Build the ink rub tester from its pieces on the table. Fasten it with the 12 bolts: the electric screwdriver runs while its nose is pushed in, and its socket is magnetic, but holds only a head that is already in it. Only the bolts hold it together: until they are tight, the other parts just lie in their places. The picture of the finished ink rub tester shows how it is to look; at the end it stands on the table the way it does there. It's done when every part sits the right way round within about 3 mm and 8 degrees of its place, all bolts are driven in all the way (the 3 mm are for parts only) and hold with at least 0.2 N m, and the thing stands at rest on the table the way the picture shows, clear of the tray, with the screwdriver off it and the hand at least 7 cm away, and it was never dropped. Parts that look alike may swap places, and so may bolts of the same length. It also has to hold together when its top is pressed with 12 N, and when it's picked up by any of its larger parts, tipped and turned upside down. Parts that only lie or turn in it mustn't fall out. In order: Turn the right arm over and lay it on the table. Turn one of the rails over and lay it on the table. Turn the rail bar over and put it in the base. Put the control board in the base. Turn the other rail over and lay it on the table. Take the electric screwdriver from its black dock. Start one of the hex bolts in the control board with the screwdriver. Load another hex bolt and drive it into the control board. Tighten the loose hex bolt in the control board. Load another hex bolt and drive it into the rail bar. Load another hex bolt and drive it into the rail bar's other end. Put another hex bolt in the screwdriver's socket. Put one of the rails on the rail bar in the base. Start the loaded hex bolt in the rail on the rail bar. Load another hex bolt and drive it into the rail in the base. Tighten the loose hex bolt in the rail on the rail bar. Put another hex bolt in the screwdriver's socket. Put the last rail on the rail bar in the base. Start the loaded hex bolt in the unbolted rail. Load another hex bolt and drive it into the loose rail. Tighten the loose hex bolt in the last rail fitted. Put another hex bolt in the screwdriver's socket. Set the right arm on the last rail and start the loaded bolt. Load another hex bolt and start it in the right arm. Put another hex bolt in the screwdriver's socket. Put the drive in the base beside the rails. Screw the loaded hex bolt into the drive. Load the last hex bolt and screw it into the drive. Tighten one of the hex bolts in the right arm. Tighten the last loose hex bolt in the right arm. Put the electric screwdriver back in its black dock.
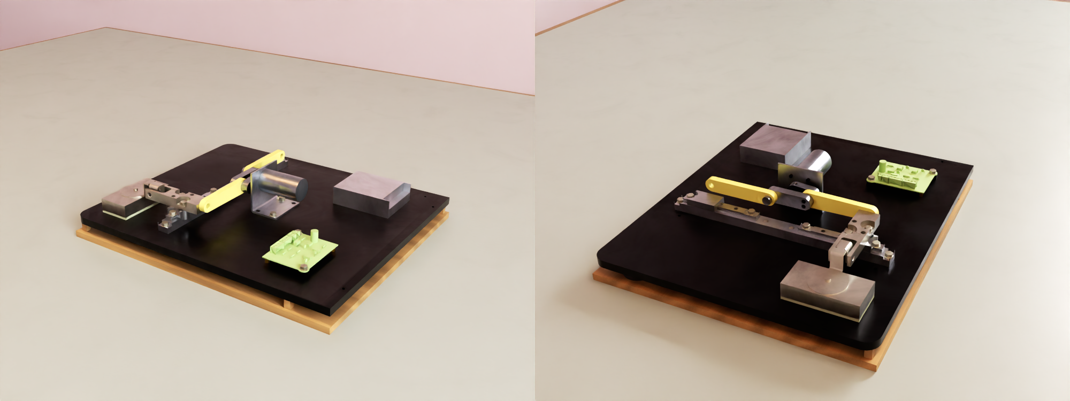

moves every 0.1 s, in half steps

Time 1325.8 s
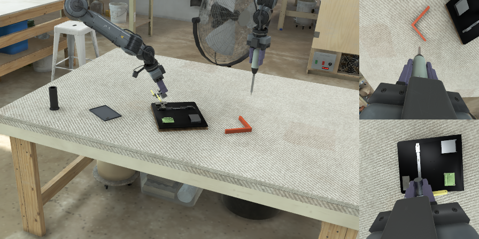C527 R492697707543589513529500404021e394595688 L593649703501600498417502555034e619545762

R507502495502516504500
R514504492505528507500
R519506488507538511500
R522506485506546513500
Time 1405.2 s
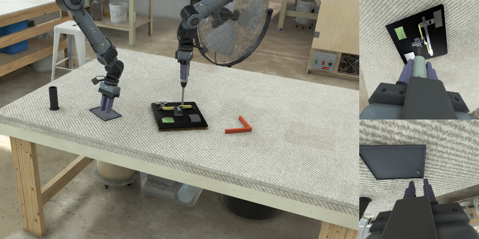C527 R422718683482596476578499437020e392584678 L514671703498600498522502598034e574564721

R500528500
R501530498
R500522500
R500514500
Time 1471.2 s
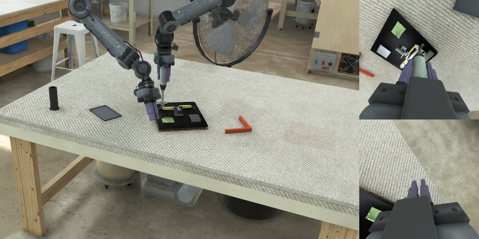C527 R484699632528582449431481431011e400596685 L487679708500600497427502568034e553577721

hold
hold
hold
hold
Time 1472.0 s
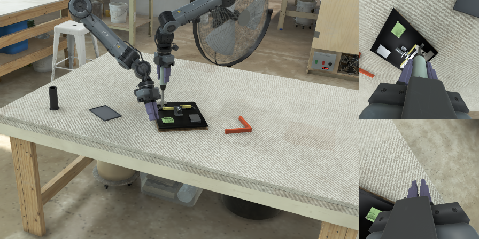C527 R484699632528582449431481431011e400596685 L487679708500600497427502568034e553577721

hold
hold
hold
hold
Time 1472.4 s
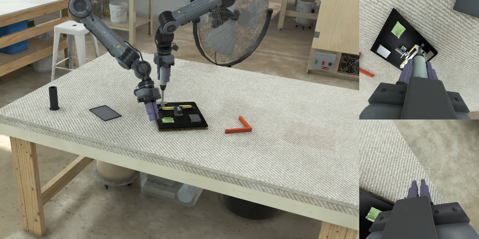C527 R484699632528582449431481431011e400596685 L487679708500600497427502568034e553577721

hold
hold
hold
hold
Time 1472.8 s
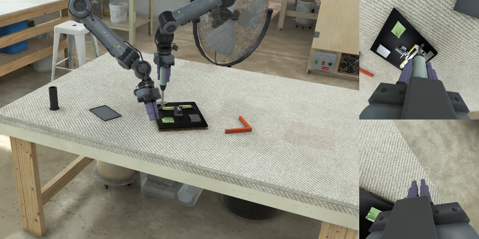C527 R484699632528582449431481431011e400596685 L487679708500600497426502567034e553577721

hold
hold
hold
hold
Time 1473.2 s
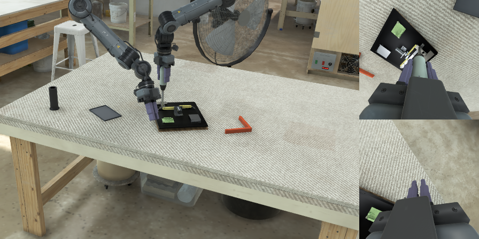C527 R484699632528582449431481431011e400596685 L487679708500600497427502568034e553577721

hold
L502498501
L500488500
L500484500
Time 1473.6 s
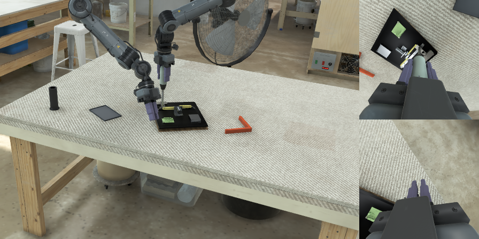C527 R484699632528582450431481431011e400596685 L487678708500600497427502568034e554577721

L500476500
L500462500
L499452502
L500458500
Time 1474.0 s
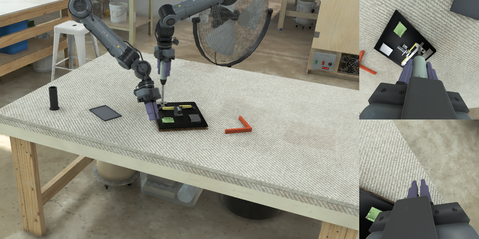C527 R484699632528582450431481431011e400596685 L487670709500600497427502568034e556574719

L498472499
L498484499
hold
L498498499
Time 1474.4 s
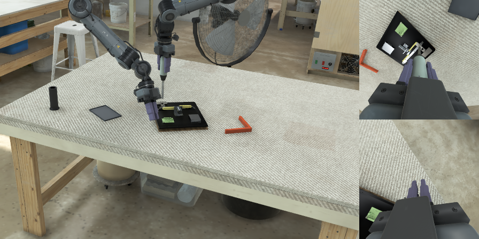C527 R484699632528582450431481431011e400596685 L487666709500600497427502568034e556572719

hold
hold
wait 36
L502498501500506500500
L503498502500514500500
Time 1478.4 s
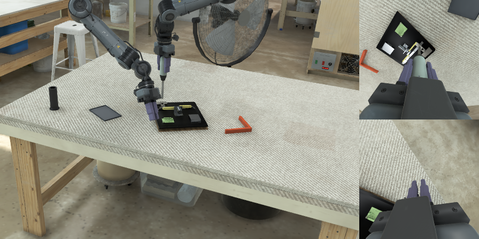C527 R484699632528582450431481431011e400596685 L487667709500600497428502569034e556572719

L506498506500522500500
L508498507500532500500
L507500508500540500500
L508500509500544500500e502482492
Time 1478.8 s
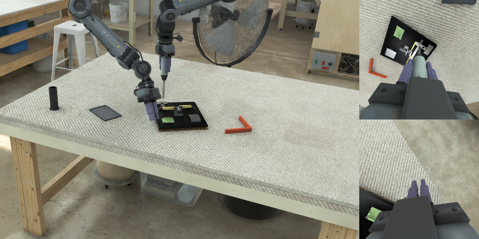C527 R484699632528582450431481431011e400596685 L489667711499600497446502584034e557570718

L507500508500540500500
L507498508500530500500
L503498506502520501500
L502498504500512500500
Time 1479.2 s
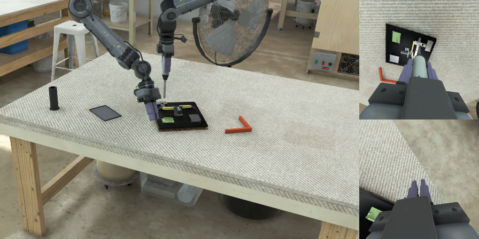C527 R484699632528582450431481431011e400595685 L490667713498600498468501595034e558568717

hold
hold
hold
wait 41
L501504498
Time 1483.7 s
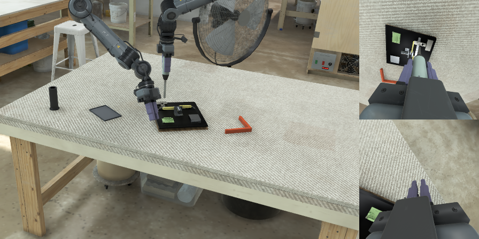C527 R484699632528582450431481431011e400595685 L491667713498600498470502595034e558568717

L501516498
L499526497
L498532496
L498530496
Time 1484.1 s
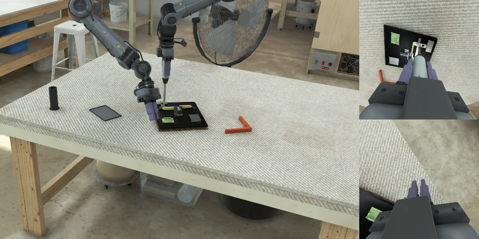C527 R484699632528582450431481431011e400595685 L491672712499600498470502595034e557571718

L500522500
L500510500
hold
L500500500
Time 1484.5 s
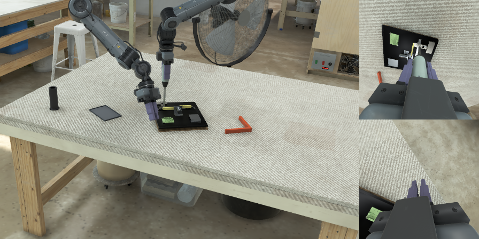C527 R484699632528582450431481431011e400595685 L490676712498600497470502595034e556572719

hold
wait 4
L502500501
L503502502
L502504501
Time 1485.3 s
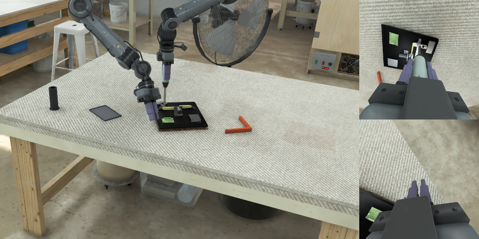C527 R484699632528582450431481431011e400595685 L491676713498600498469502595034e556573719

L500504500
L500506500e502516508
L500508500
L500508500e502516508
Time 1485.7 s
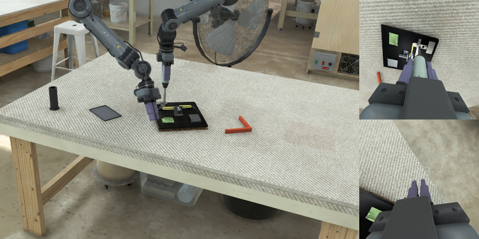C527 R484699632528582450431481431011e400596685 L491677713498600497470502595034e556575720

L501508498
L503508499
L502508501500500500500
L500508500
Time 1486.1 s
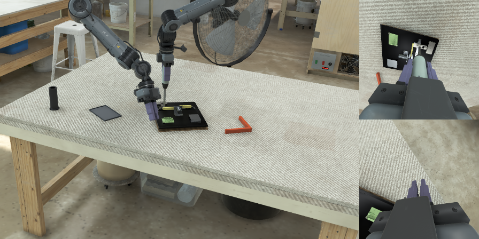C527 R484699632528582449431481431011e400596685 L491678713498600498470501595034e557576721

L500510500
hold
L502508501
hold
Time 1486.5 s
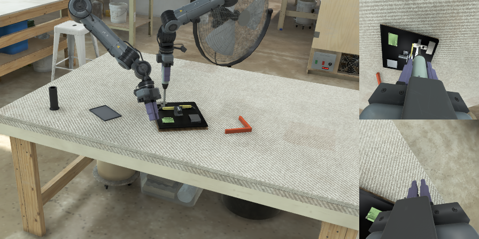C527 R484699632528582449431481431011e400596685 L491678712499600498470501595034e556576721

L502508504
hold
hold
hold
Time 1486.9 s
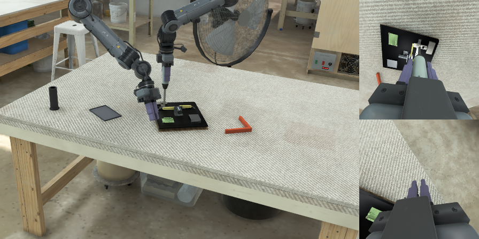C527 R484699632528582449431481431011e400596685 L491678713498600498470502595034e556576721

L502508501
hold
hold
hold
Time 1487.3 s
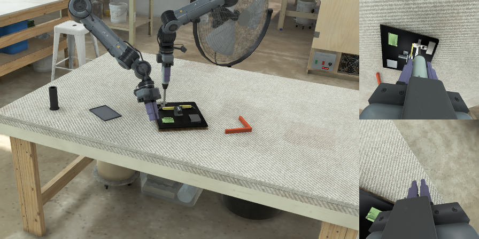C527 R484699632528582449431481431011e400596685 L491679713498600498470502595034e556576721

hold
hold
hold
hold
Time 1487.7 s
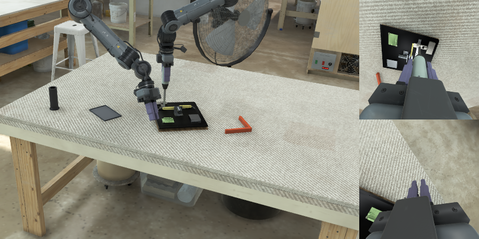C527 R484699632528582449431481431011e400596685 L491679713498600498470502595034e556576721

L502508501
hold
hold
hold
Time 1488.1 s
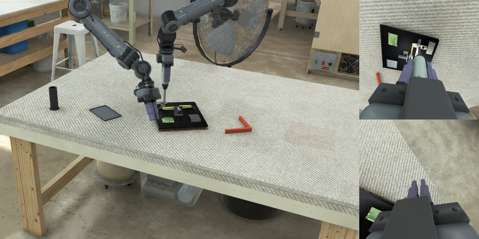C527 R484699632528582449431481431011e400596685 L491679713498600498470502595034e556576721

hold
hold
hold
hold
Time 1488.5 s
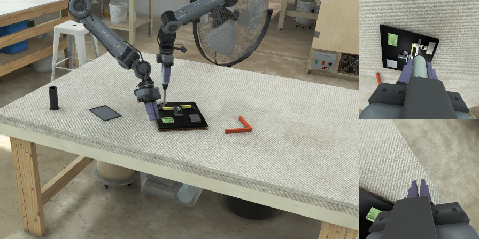C527 R484699632528582449431481431011e400596685 L491679713498600498470502595034e556576721

hold
hold
hold
hold
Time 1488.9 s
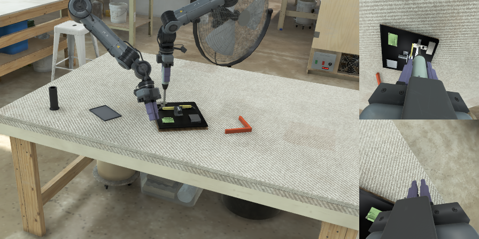C527 R484699632528582449431481431011e400596685 L491679713498600498470502595034e556576721

hold
hold
hold
hold
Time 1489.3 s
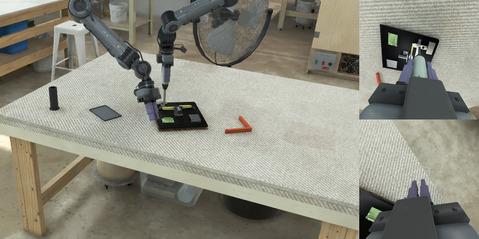C527 R484699632528582449431481431011e400596685 L491679713498600498469502595034e556576721

hold
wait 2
L502508504
hold
hold
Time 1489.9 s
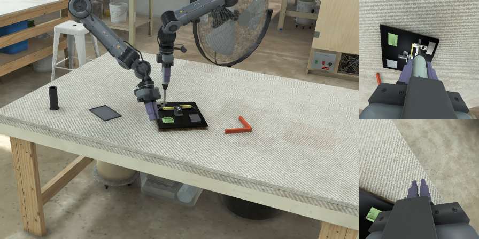C527 R484699632528582449431481431011e400596685 L491679713498600497470502595034e556577721

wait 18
L502506501
L502500501
L502496501
L501494503
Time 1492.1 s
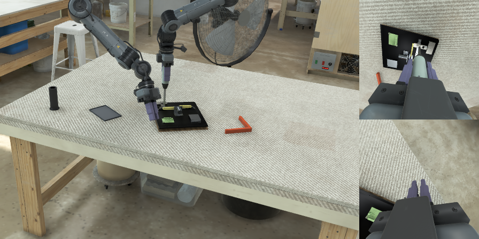C527 R484699632528582449431481431011e400596685 L491678713498600498470502595034e557576721

L501494503
hold
L502494501
L502496501
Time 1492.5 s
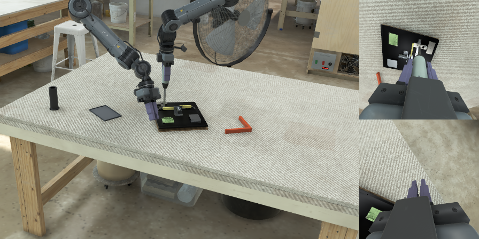C527 R484699632528582449431481431011e400596685 L491678713498600497469502595034e557576721

L499500502
L500502500
L502502501
hold
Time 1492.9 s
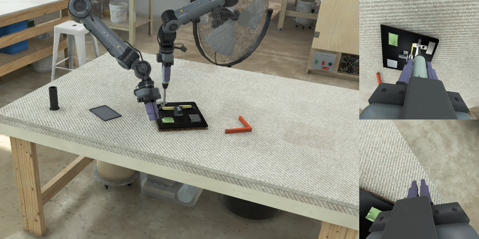C527 R484699632528582449431481431011e400596685 L491678713498600497470502595034e557576721

L500502500
hold
hold
L500502500
L500504500
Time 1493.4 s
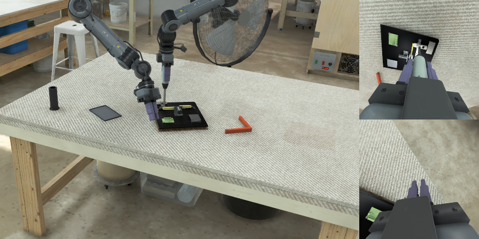C527 R484699632528582450431481431011e400596685 L491678713498600498470502595034e557576721

hold
hold
L502504501
L502506501
hold
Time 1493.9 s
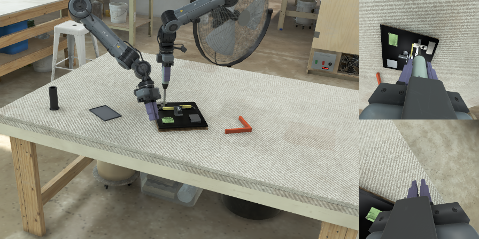C527 R484699632528582449431481431011e400596685 L491678713498600498470502595034e557576721

hold
hold
L502506501
hold
